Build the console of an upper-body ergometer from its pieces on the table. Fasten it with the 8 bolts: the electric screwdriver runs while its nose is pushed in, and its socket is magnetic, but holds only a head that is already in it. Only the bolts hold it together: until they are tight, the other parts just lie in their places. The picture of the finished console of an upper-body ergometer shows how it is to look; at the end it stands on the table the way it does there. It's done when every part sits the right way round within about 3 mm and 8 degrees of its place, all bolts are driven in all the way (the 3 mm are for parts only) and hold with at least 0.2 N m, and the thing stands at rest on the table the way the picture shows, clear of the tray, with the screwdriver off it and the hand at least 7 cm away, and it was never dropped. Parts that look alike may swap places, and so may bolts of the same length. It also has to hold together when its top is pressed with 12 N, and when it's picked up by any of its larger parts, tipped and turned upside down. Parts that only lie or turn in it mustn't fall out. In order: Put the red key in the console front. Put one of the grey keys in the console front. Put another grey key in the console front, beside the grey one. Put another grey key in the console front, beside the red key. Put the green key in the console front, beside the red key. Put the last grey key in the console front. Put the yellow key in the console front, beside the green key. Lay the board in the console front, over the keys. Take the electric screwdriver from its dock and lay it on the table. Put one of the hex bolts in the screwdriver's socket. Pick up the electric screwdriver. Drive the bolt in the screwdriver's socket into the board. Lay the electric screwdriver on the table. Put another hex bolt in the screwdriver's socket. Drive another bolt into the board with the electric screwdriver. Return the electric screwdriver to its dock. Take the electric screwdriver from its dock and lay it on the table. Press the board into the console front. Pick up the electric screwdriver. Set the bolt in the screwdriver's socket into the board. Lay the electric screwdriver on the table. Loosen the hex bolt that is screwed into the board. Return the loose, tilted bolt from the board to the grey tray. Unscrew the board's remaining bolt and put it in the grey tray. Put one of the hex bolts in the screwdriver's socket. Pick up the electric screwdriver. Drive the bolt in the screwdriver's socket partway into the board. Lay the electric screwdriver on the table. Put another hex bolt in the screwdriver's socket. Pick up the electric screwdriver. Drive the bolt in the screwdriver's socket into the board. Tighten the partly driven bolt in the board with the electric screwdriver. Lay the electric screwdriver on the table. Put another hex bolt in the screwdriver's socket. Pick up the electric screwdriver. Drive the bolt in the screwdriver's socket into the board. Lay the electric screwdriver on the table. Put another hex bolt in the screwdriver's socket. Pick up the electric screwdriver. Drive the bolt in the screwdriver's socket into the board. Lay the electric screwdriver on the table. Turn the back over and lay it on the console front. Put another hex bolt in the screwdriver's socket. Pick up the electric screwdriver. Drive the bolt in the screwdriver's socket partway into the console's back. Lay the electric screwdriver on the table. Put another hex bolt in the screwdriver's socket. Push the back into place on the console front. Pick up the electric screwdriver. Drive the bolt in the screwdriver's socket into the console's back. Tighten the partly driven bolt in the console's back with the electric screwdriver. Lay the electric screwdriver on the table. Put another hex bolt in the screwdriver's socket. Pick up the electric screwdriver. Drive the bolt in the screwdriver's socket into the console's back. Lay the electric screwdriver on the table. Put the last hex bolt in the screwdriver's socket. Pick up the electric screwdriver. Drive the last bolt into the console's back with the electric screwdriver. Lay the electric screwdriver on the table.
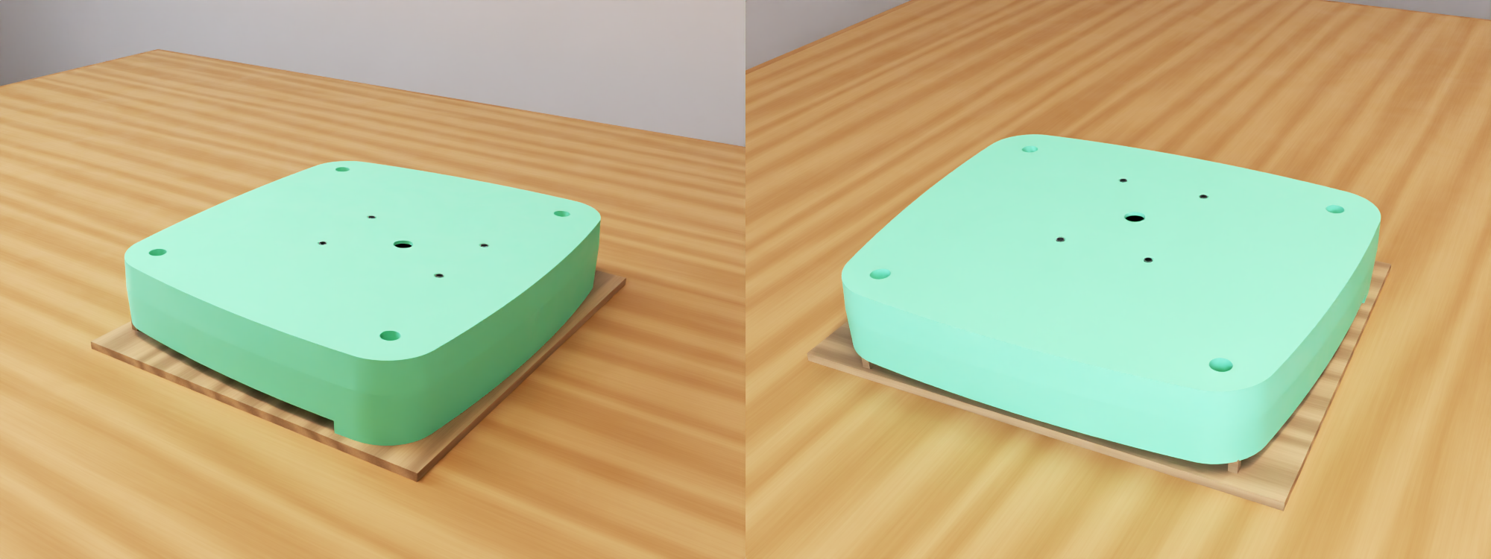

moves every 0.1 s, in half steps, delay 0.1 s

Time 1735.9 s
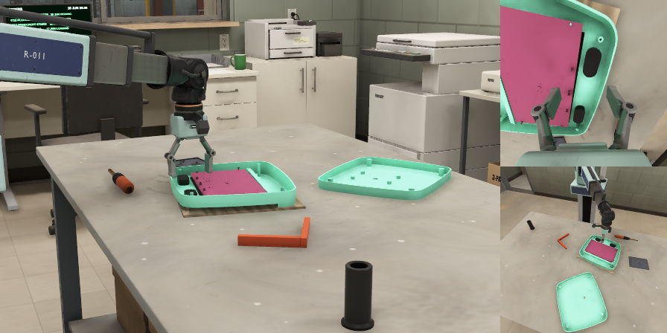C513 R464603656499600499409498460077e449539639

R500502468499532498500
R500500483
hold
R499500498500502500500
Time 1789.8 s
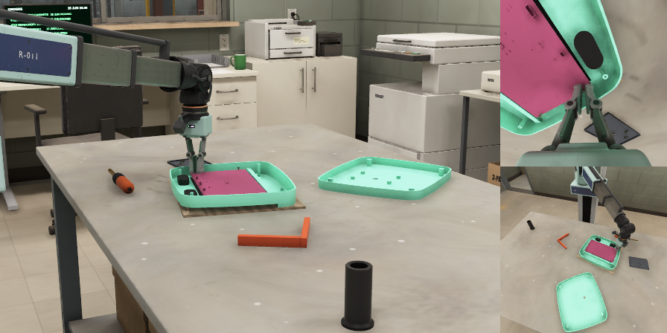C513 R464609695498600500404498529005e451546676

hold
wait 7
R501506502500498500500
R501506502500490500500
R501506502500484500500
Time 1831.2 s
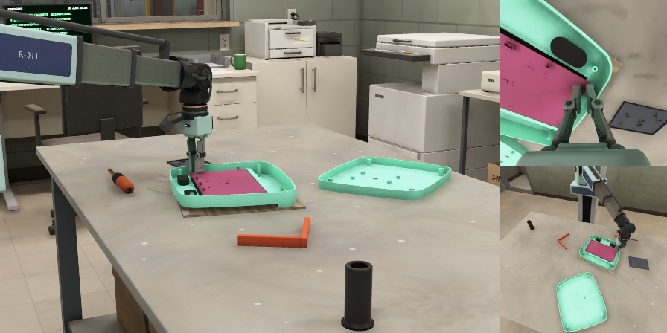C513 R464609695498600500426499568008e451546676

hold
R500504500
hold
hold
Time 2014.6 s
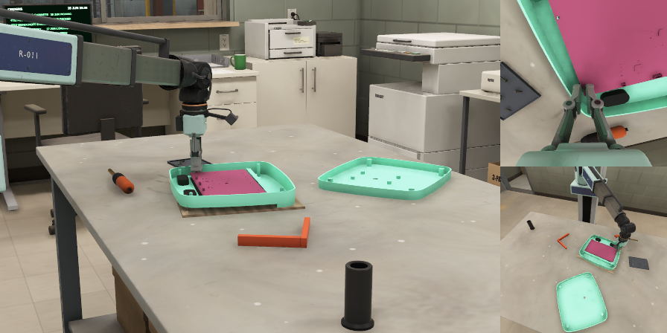C513 R464608697501600499489499401008e451545676

R500500500500620500500
R500500500502620499500
R499500498502620499500
R499500498502620499500
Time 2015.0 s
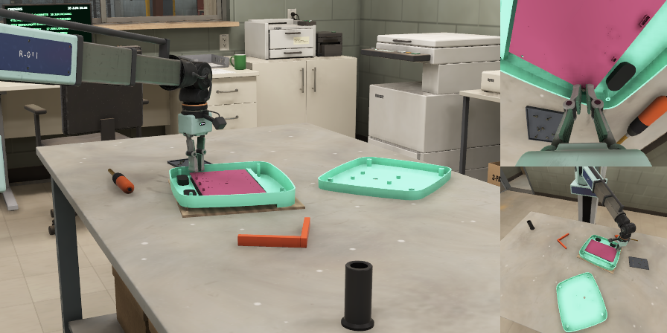C513 R465608697500600498433498426008e451545676

R500500500502620499500
R500500500502620499500
R500500500500620500500
R500500500500620500500
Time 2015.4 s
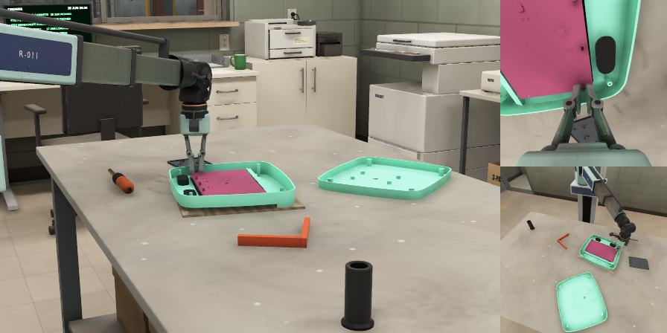C513 R464608695499600499400499498008e451545676

R500500500502620499500
R500500500502620499500
R500500500502620499500
R500500500502620499500
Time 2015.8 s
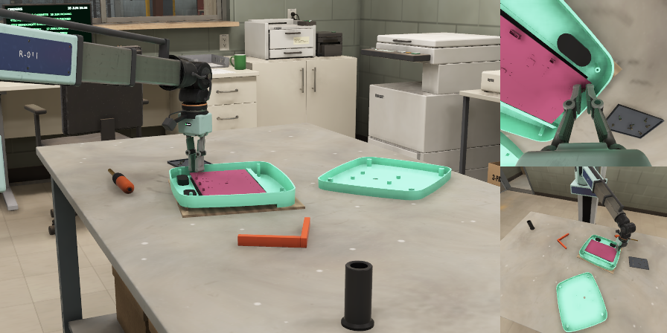C513 R463608695498600500423498564008e451545676

R500500500502620499500
R500500500502620499500
R500500500500620500500
R500500500500620500500
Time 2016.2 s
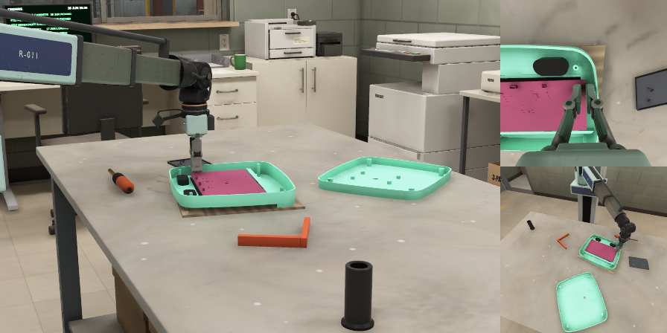C513 R462608695499600501484498599008e451545676

R500500500502620499500
R500500500502620499500
R500500500502620499500
R501500502502620499500
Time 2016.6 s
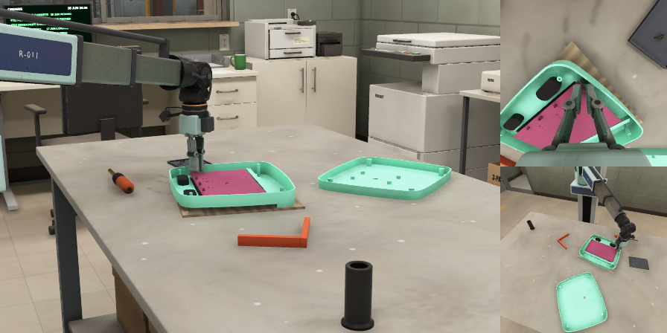C513 R462608696499600502546499589008e451545676

R500500500502612499500
R500502500502580499500
R500504500500542500500
hold
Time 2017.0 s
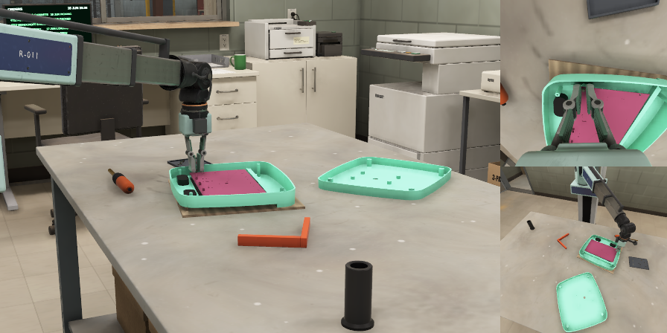C513 R462608697501600502594499535008e451545676

R500502500500502500503
R500500500500500500503
R499500498500500500495
hold
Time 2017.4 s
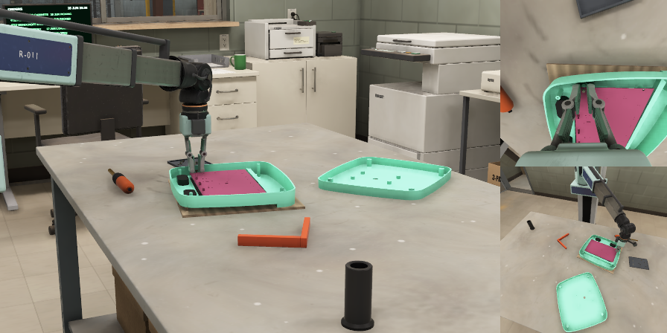C513 R462609697501600502596499529011e451545676

hold
hold
hold
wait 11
R500502500500482500500
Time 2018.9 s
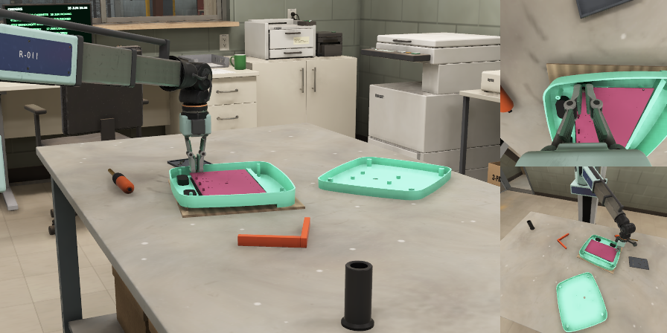C513 R462609697501600502596499529006e451545676

R500502500498444501500
R500502500498408501500
R500500500498388501500
R500500500498382501500
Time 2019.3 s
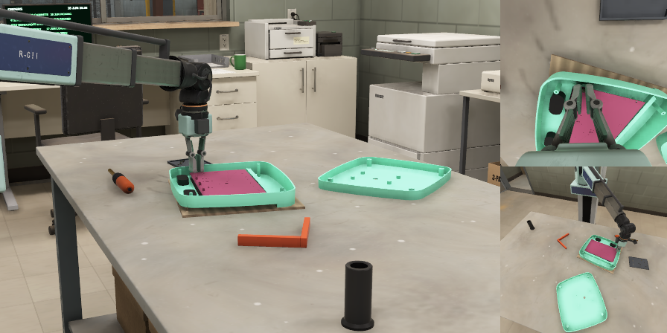C513 R462609696500600502580499560006e451545676

R500500500498380501500
R500502500498380501500
R500502500498380501500
R500502500498380501500
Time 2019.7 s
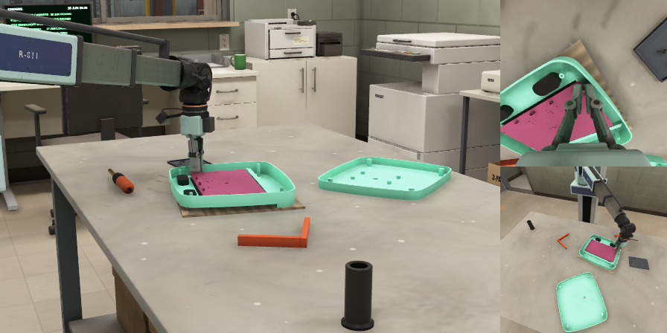C513 R462609696499600502530499596006e451545676

R500502500498380501500
R500502500498380501500
R500502500498380501500
R500502500498380501500
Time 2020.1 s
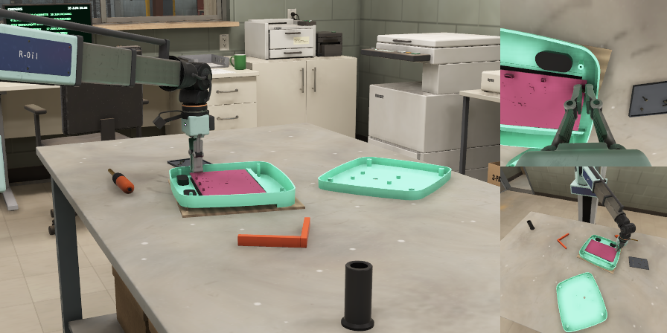C513 R463609695499600501451499587006e451545676

R500502500498380501500
R500502500498380501500
R500502500498380501500
R500500500498380501500
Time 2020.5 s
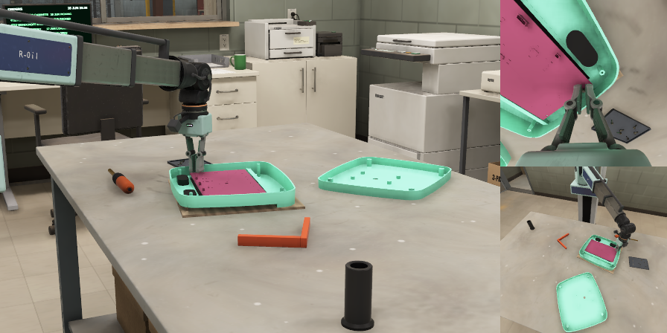C513 R464609695498600500409499542006e451545676

R500500500498380501500
R500500500498380501500
R500500500498380501500
R500500500498380501500
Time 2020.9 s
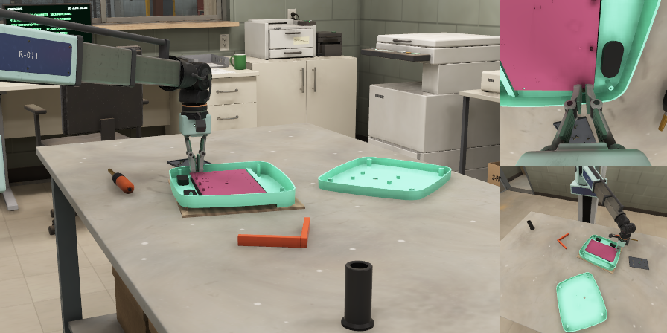C513 R465609696499600499407499463006e451545676

R500500500498380501500
R500500500498380501500
R500500500498382501500
R500500500498382501500
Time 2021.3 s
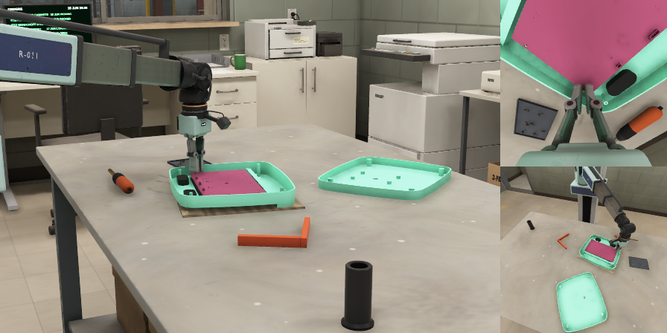C513 R465609697500600498454499411005e451545676

R502500499498380501500
R502500499498380501500
R500500500498380501500
R500502500500398500500
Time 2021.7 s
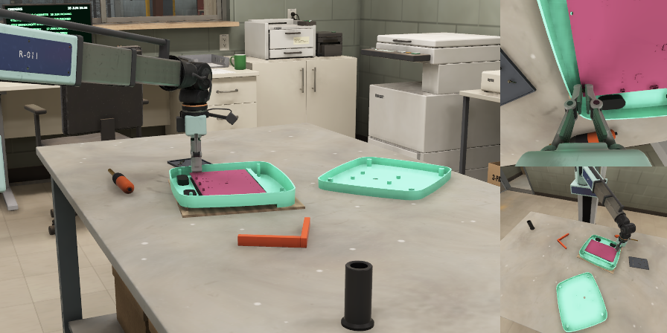C513 R464609698501600499523498403005e451545676

R500502500500436500500
hold
R500502500500492500500
hold
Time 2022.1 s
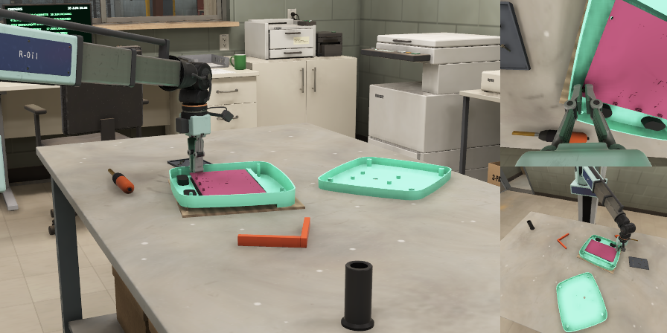C513 R463609698502600500557499418005e451545676

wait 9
R500500500500500500503
hold
hold
hold
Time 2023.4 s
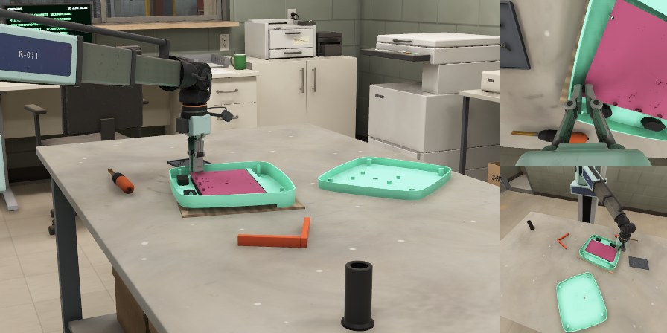C513 R463609698502600500557499418006e451545676

R500500500
R500498500
R500496500500524500500
R500498500500564500500
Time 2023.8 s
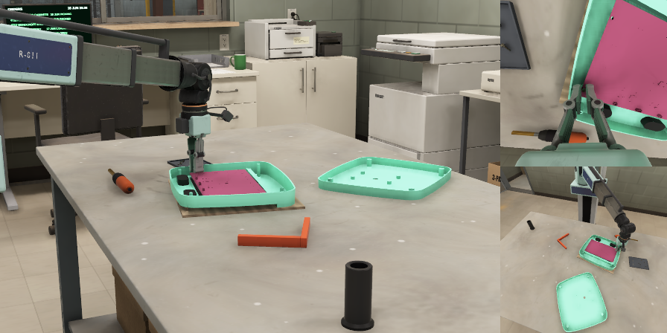C513 R463609698502600500557499418008e451545676

R500498500500598500500
R500500500502614499500
R500500500502618499500
R500500500502620499500
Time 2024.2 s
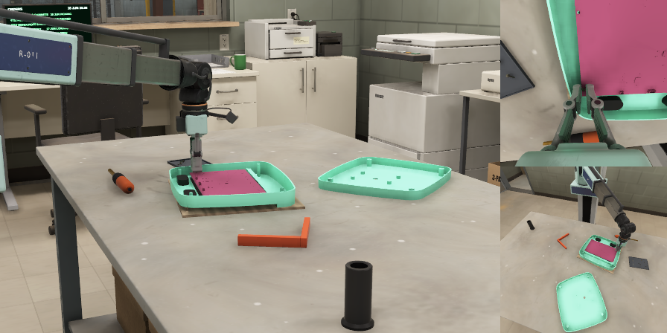C513 R464608698501600499514499401008e451545676

R500500500502620499500
R500500500502620499500
R500500500500620500500
R500500500500620500500
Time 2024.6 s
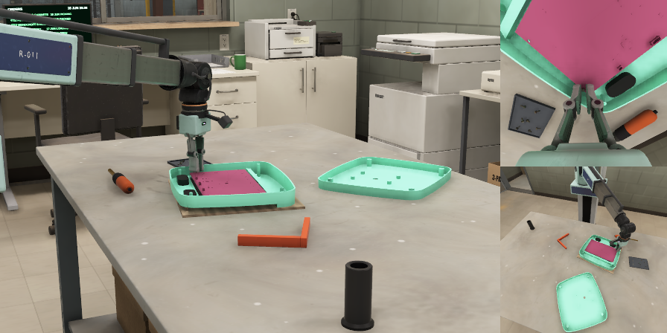C513 R465608697500600499445499416008e451545676

R500500500500620500500
R500500500502620499500
R500500500501620497500
R500500500502620499500
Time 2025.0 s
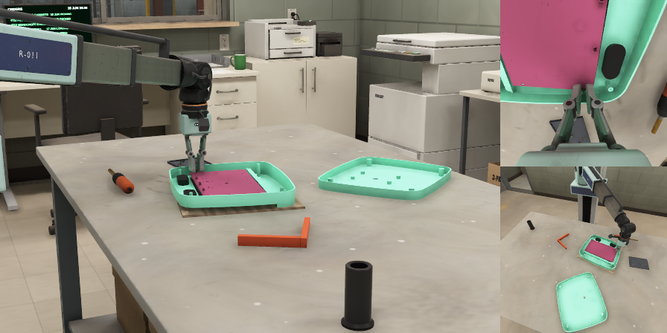C513 R465608696499600498406498465008e451545676

R500500500502620499500
R500500500502620499500
R500500500502620499500
R500500500502618499500
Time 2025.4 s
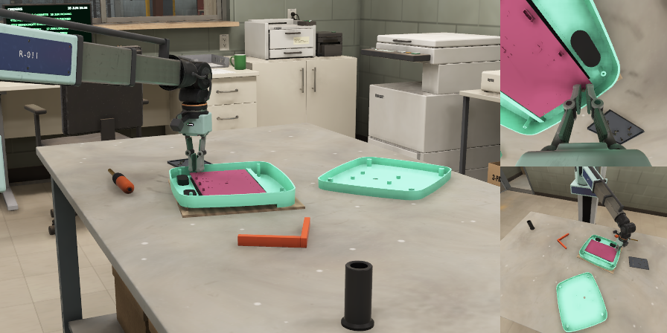C513 R464608695498600500410499543008e451545676

R500500500502618499500
R500500500502620499500
R500500500500620500500
R500500500502620499500
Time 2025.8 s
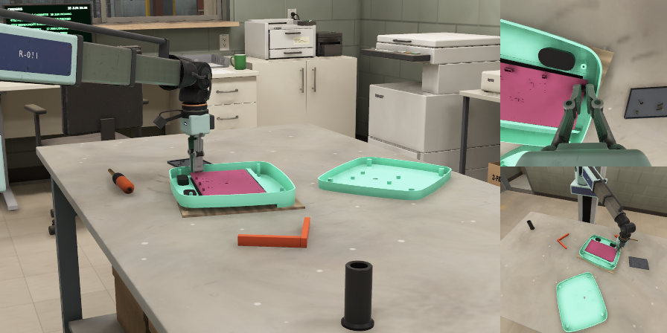C513 R463608695498600501452498588008e451545676

R500500500502620499500
R500500500502620499500
R500500500502620499500
R500500500502620499500
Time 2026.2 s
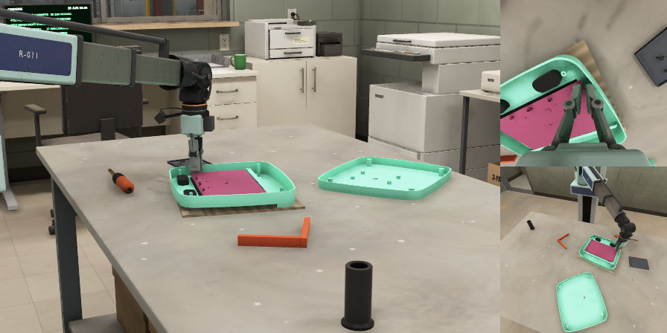C513 R462608695499600502522499598008e451545676

R500500500502620499500
R502500499502620499500
R502502499502594499500
R500502500500556500500
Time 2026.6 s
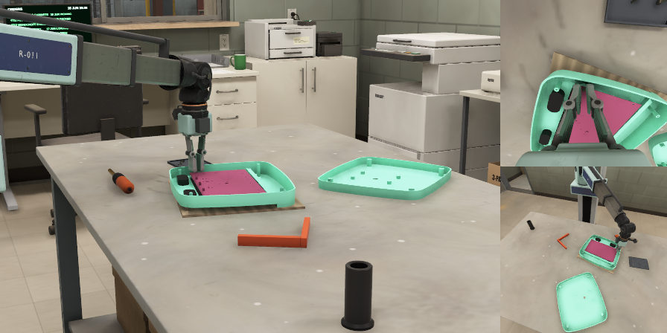C513 R462608696501600502586499552008e451545676

R499502498
R500502500500506500503
R500502500500502500503
R500500500500500500503
